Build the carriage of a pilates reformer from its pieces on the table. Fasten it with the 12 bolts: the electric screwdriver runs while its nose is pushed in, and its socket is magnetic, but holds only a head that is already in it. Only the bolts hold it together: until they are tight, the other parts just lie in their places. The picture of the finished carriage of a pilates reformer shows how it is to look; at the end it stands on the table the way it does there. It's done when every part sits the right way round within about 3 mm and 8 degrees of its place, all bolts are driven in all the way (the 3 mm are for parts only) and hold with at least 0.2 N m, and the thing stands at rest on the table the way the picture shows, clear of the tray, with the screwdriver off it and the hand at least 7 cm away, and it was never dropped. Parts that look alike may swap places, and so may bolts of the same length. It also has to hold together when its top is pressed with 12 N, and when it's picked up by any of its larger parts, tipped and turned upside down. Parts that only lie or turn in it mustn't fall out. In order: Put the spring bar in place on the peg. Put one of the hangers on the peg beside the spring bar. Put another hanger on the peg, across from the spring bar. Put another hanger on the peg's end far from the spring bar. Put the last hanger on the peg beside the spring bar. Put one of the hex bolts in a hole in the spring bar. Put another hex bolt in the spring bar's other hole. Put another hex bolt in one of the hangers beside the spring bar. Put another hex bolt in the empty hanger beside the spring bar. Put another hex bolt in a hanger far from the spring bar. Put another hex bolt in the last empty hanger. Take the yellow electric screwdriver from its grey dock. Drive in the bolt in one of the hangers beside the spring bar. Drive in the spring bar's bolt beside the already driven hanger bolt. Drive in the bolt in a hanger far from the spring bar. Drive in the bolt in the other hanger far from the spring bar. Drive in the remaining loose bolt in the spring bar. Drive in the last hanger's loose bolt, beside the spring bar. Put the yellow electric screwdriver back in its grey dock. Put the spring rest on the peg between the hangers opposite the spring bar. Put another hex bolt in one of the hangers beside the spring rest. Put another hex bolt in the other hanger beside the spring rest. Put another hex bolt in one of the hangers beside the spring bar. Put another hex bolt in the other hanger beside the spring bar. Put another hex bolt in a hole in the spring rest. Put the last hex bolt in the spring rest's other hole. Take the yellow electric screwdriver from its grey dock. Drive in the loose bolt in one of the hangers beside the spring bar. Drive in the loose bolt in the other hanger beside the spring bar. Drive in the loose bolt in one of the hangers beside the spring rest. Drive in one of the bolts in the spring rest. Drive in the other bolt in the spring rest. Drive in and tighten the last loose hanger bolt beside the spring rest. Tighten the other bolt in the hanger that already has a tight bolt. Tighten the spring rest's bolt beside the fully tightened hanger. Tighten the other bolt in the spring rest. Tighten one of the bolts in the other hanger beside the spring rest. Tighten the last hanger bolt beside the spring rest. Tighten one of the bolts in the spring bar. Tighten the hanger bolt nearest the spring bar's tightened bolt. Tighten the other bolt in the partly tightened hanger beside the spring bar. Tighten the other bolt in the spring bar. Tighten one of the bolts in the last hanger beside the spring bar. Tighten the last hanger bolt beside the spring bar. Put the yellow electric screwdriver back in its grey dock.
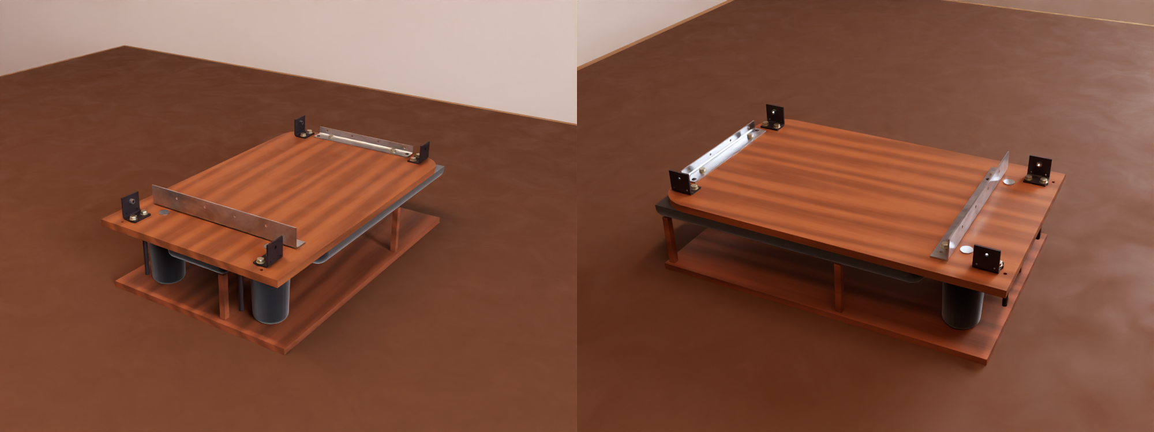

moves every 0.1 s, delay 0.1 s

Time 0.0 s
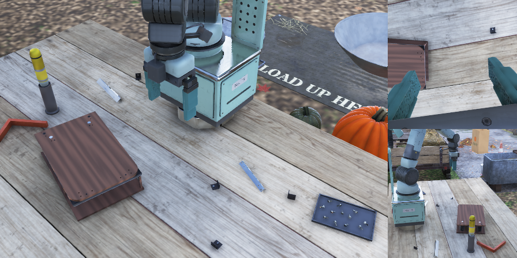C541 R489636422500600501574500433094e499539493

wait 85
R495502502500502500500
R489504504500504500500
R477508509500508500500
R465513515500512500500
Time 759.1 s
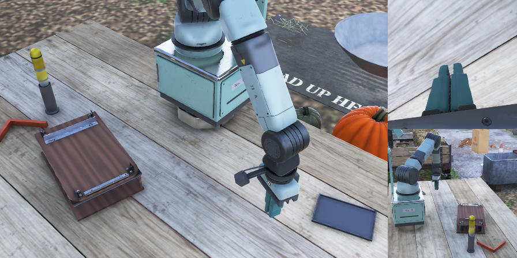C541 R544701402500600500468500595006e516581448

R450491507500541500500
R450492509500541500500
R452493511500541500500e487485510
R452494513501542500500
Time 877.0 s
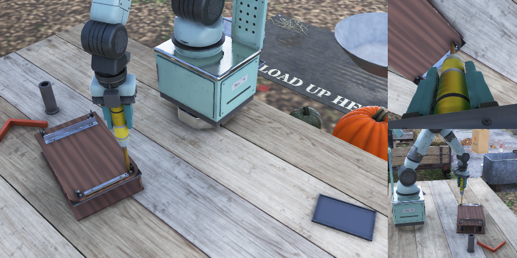C541 R456663438501600501600499500036e478545490

hold
R500503500
hold
hold
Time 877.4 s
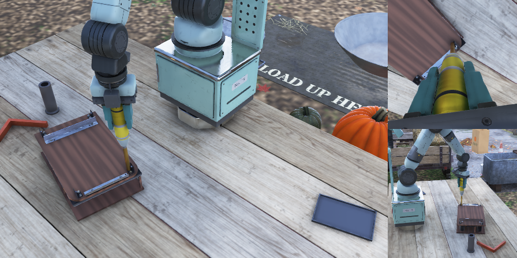C541 R456663438501600500600499501033e478545490

hold
hold
R500502501
R500501501
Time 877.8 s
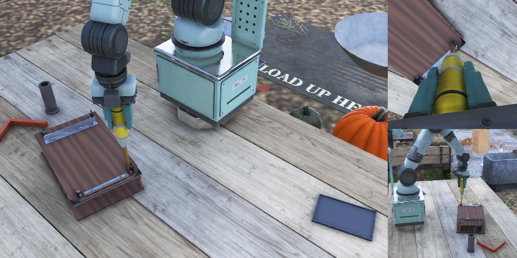C541 R456663438501600500600499500033e478545490

R500499501500499500500
R500498501500496500500
R500498501500495500500
R500496501
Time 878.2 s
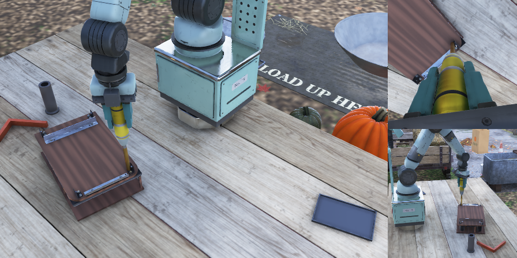C541 R456662438501600500600499504033e478545490

R500495500
hold
hold
hold
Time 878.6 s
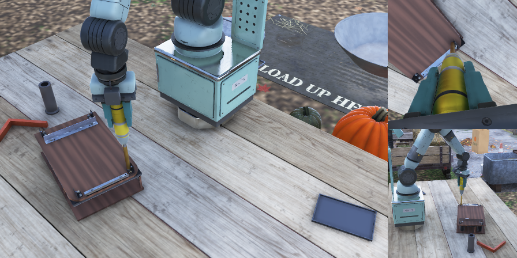C541 R456661438501600500600499505033e478544491

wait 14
R500497500501501501500
R501495498501504501500
R503494495500504501500
R505496491500503500500
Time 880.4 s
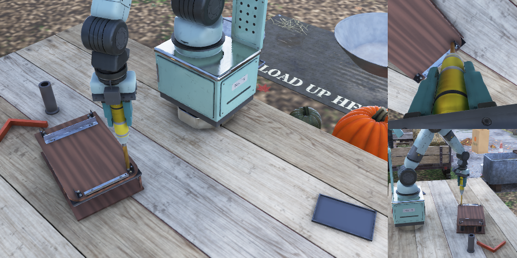C541 R457660437500600501600500502033e479544491

R505499492
R504502495
R503503498
R502502499
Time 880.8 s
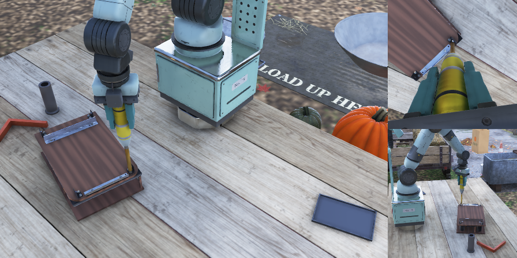C541 R458661435500600501600500500033e479545489

R501503500
R500504500
R500505500
R500506500
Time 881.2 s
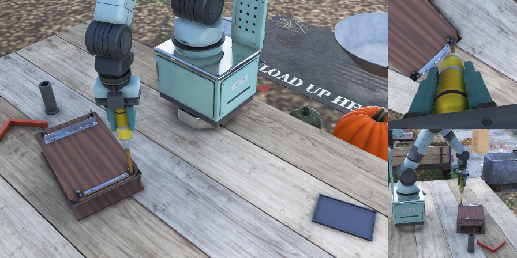C541 R459662434500600501600500500033e479545488

R500505501
R500505501
hold
R501503500
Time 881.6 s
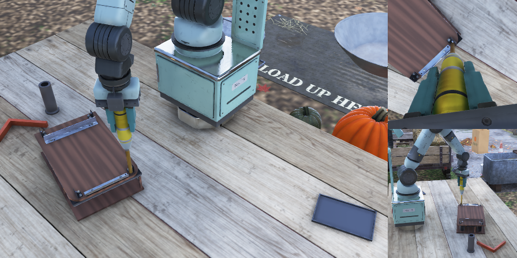C541 R458663435500600501600500501033e479545488

R501503500
hold
R500503501
R500503501
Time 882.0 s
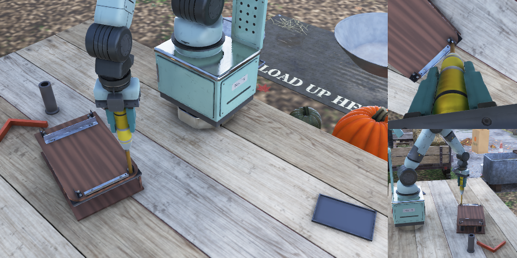C541 R459663434500600501600500500033e479546488

hold
R500503500
hold
R501503500
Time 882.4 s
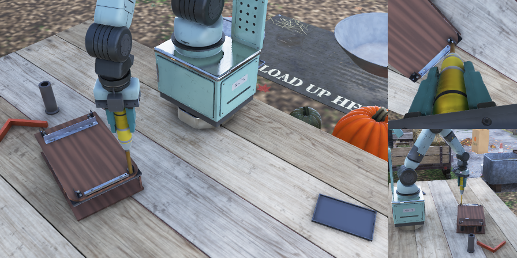C541 R458663434500600501600500501033e479546488

hold
R501503501
hold
hold
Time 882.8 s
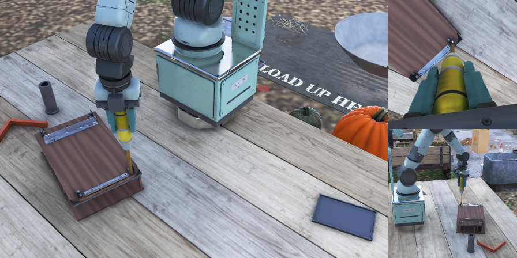C541 R459663434500600501600500501033e479546488

hold
hold
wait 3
R500500500
R500499500500498500500
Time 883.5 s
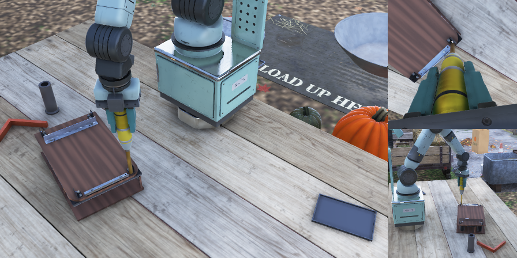C541 R459663434500600501600500500033e479546488

R500498500500496500500
R500498501500495500500
R500496501
R500495500
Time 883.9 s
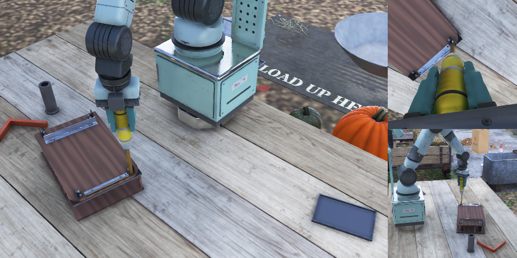C541 R459662435500600501600500505033e479545488

hold
hold
hold
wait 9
R500496500500501500500
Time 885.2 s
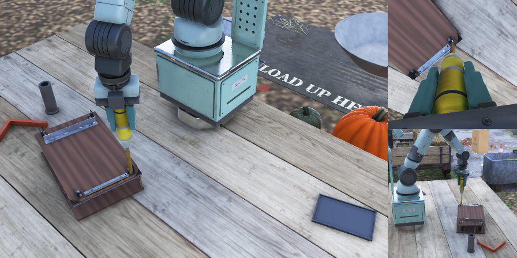C541 R459661435500600501600500506033e479545489

R500493500500503500500
R498490499500504500500
R495489498500504500500
R491492497
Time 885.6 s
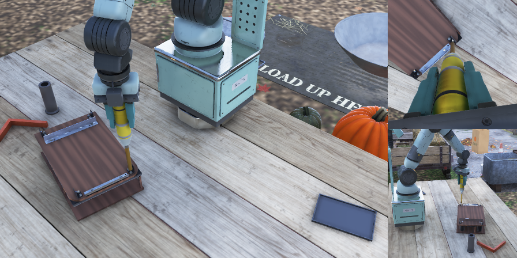C541 R458659434500600502600500502033e480544490

R489496496
R488499495
R488500495
R491504495
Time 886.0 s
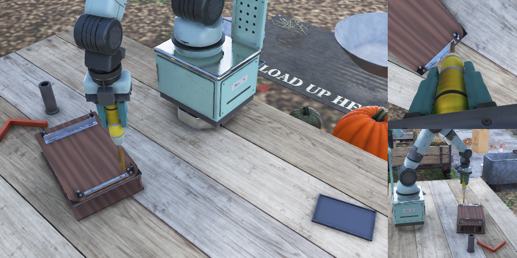C541 R454658433500600502600500501033e478545489

R496507495
R499508496
R501506497
R501503498
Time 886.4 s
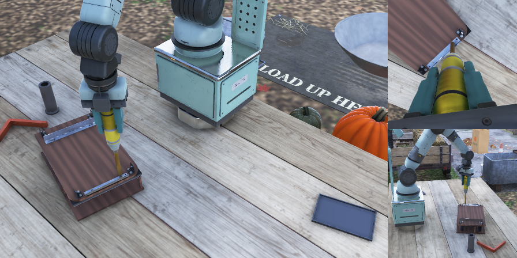C541 R452661431500600502600500501033e476547487

R501502499
R500503500
R500504500
R500505501
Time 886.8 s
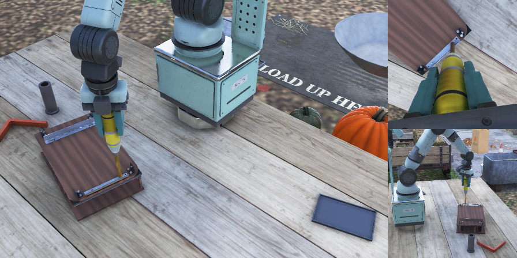C541 R452662430500600501600500501033e476548486

R500506501
R500505501
R500505500
hold
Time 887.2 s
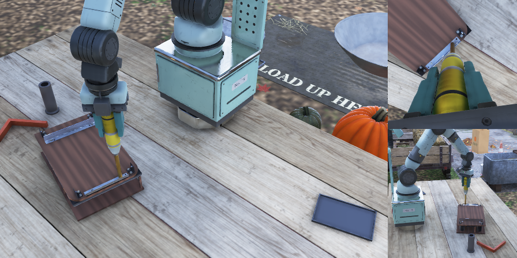C541 R452663430500600501600500501033e475548485

R501504500
R501504501
hold
R500504501
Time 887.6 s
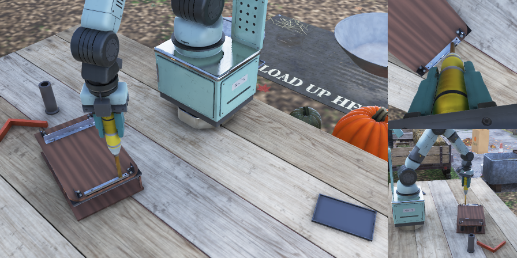C541 R452663430500600502600500501033e475548485

hold
hold
hold
hold
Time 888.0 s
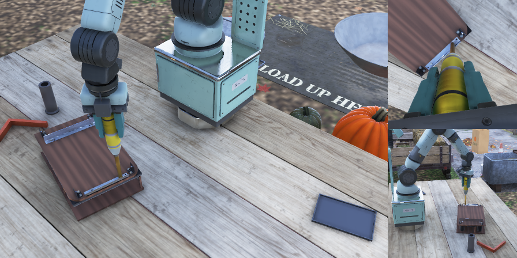C541 R452663430500600501600500502033e475548485

hold
hold
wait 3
R500502501
R500500501
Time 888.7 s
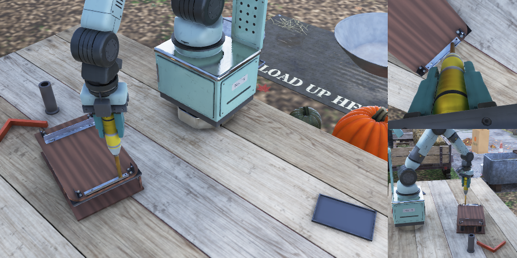C541 R452663430500600501600500501033e475548485

R500499501500498500500
R500498501500495500500
R500497501
R500496500500498500500
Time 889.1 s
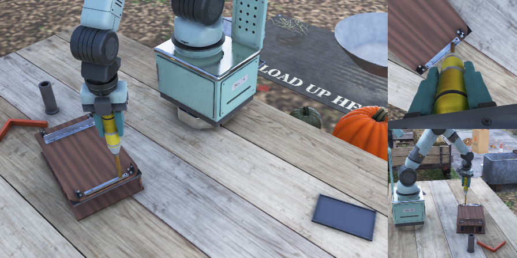C541 R452662431500600501600500505033e475548486

R500495500
hold
hold
hold
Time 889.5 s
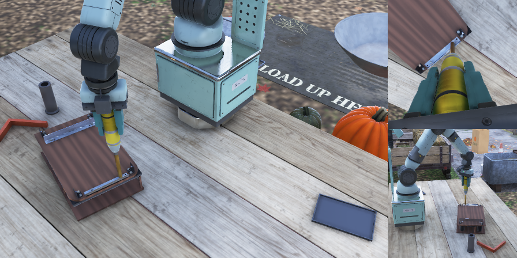C541 R452661431500600501600500506033e475548486

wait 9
R500497500500501500500
R500493500500502500500
R496490497500503500500
R490488494500504500500
R482491490500503500500
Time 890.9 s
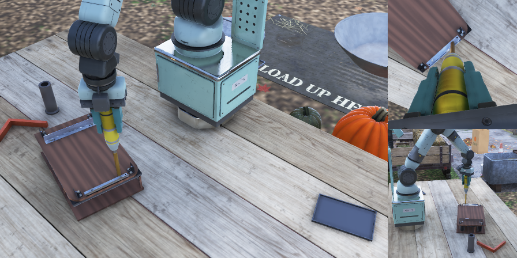C541 R451659430500600501600500502033e476547487

R475494486
R471498484
R472500485
R477504486
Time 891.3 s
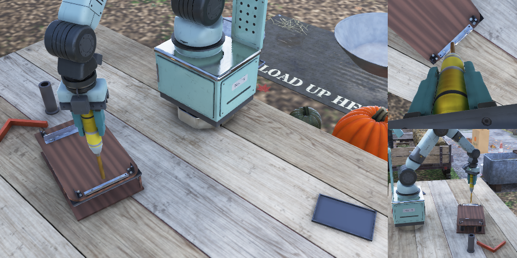C541 R441657424500600501600500501033e472550484

R484508487
R492509491
R498506495
R501504498
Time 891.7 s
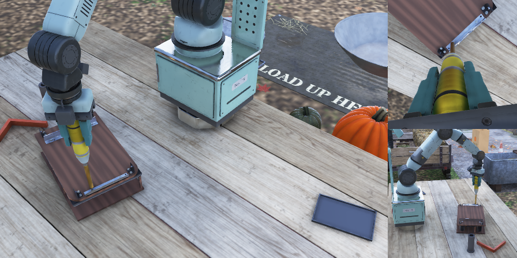C541 R435660420500600501600500501033e467555480

R500503499
R500503500
R500504500
R500504500
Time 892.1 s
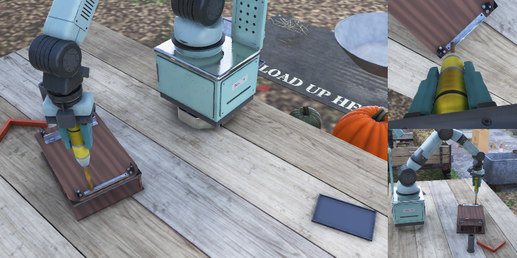C541 R435662420500600501600500501033e467556479

R500504500
R501505500
R501505500
hold
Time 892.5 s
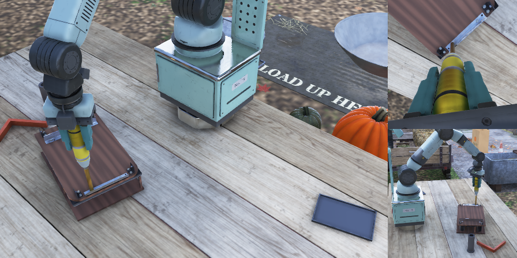C541 R436663419500600501600500501033e466557478

hold
hold
R501504501
R500504501
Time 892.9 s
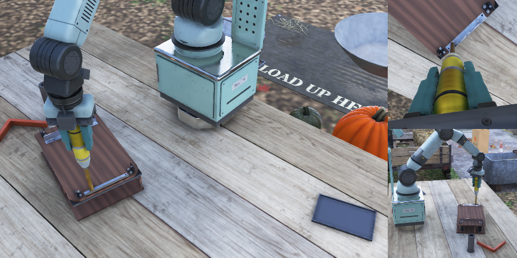C541 R436663419500600501600500501033e466557478

hold
hold
R500504500
hold
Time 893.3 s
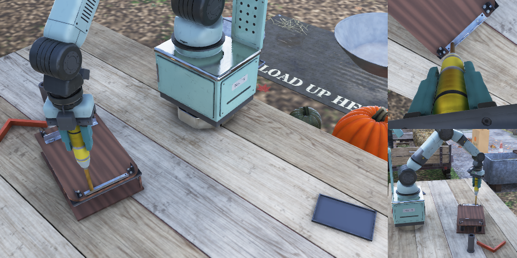C541 R435663419500600501600500501033e466557478

hold
hold
hold
R501502501
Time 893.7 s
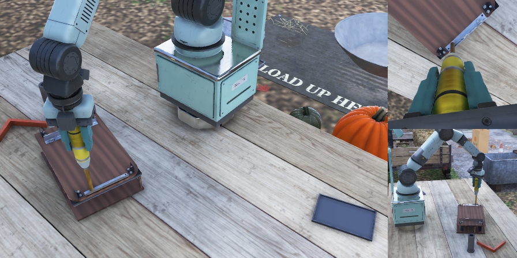C541 R435663419500600501600500501033e466557478

R501500501
R501499501500498500500
R500499500500496500500
R500498500500495500500
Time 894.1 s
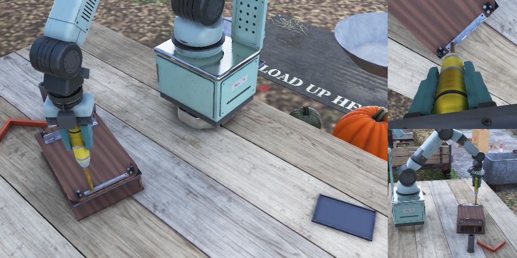C541 R436662419500600501600500502033e466556479

R500496500
hold
R500496500
hold
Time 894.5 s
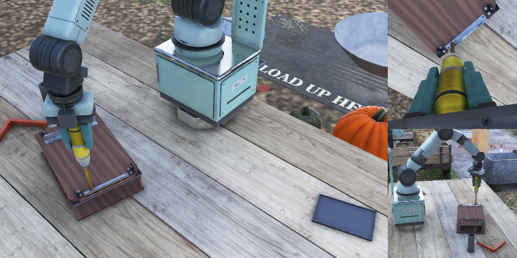C541 R436662420500600501600500506033e466556479

hold
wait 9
R500496500500501500500
R500493500500503500500
R499490499500504500500
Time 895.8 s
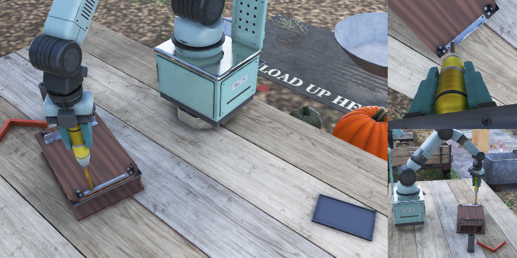C541 R436661420500600501600500505033e466556479

R497489498500504500500
R495491495
R493495493
R492499493
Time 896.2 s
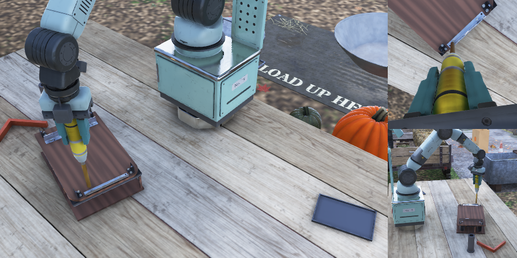C541 R434658419500600501600500500033e467555480

R491500493
R491504494
R492507496
R494507498
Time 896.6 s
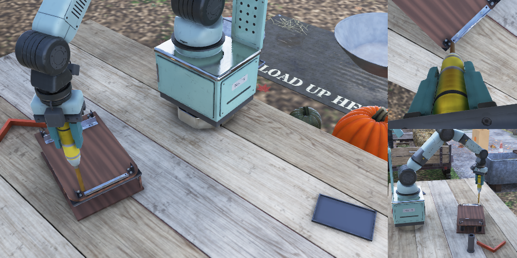C541 R431658416500600501600500501033e465558477

R497505500
R498503500
R499502500
R500503500
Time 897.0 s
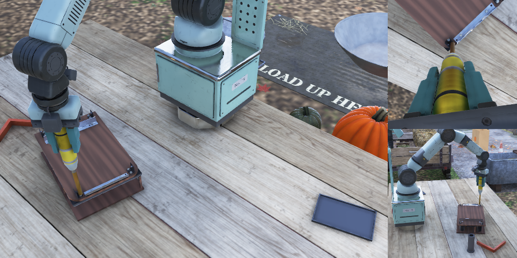C541 R429661415500600501600500501033e463560476

R500504500
R500505500
R500506500
R500506500
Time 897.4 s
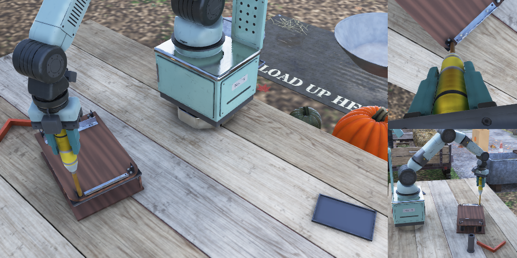C541 R429662415500600501600500501033e463560476

hold
R501504500
hold
R501504501
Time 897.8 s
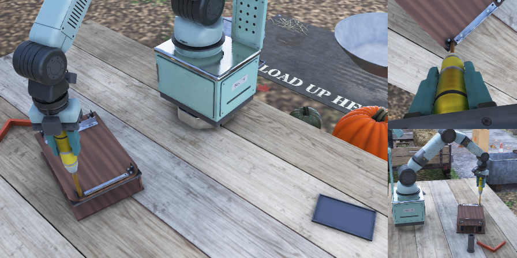C541 R429663415500600501600500501033e463561476

hold
R500504501
hold
hold
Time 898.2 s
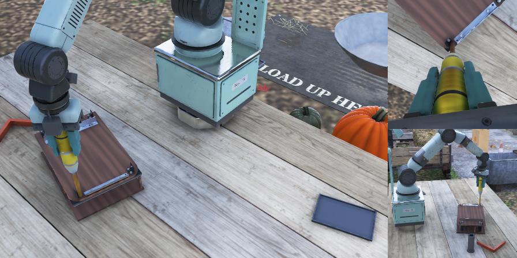C541 R429663415500600501600500501033e463561476

R500504500
hold
hold
hold
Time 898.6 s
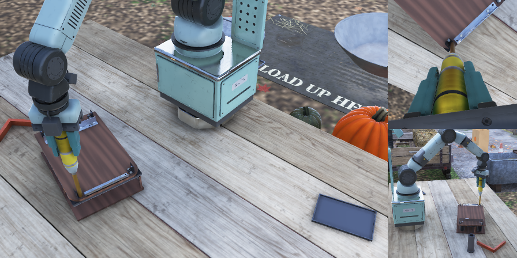C541 R429663415500600501600500501033e463561475

hold
hold
hold
hold
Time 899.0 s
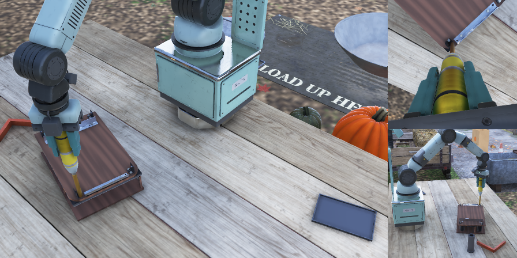C541 R429663415500600501600500501033e463561475

hold
R500502501
R500500501
R500499501500498500500
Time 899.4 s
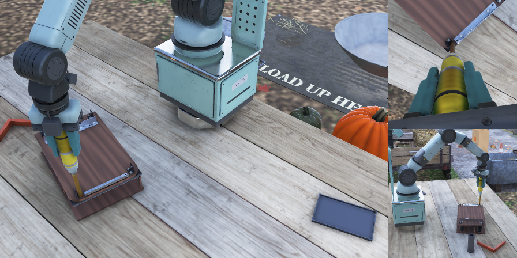C541 R429663415500600501600500501033e463561476

R500499500500495500500
R500498500
R501496500500498500500
R501495500
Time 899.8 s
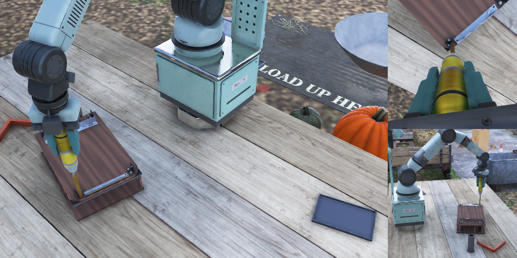C541 R429662415500600501600500505033e463561476

hold
R500498500
hold
hold
hold
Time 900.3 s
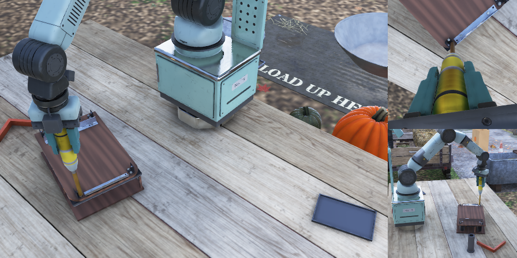C541 R429661415500600501600500505033e463560476

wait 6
R500498500500501500500
R500495501500503500500
R499494503500505500500
R497495506
R496498508
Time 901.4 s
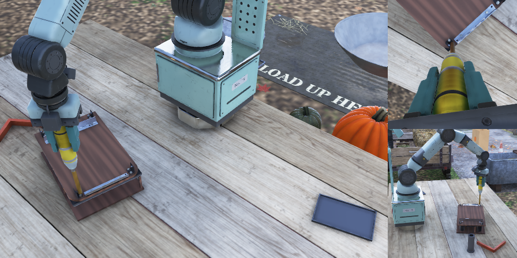C541 R429660416500600501600500501033e463560477

R496501506
R497503502
R498503500
R499503500
